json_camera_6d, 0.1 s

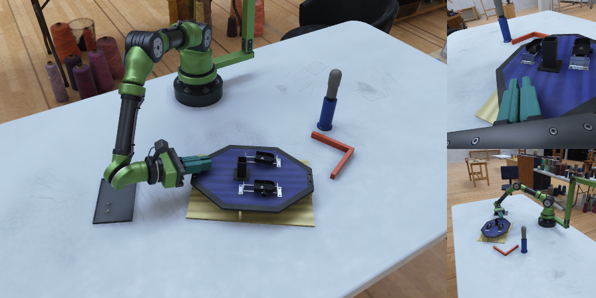R -47 36 986, 89 -11 44, 40 62 -67, 6. Camera 768, -1 -73 -68
{"arm": {"position": [-0.047, 0.036, 0.986], "rotation": [0.200, -0.777, -0.597, 0.403, 0.620, -0.673], "gripper": 0.006}}

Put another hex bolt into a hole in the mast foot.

{"arm": {"position": [-0.047, 0.017, 0.970], "rotation": [0.201, -0.777, -0.596, 0.401, 0.621, -0.674], "gripper": 0.000}}
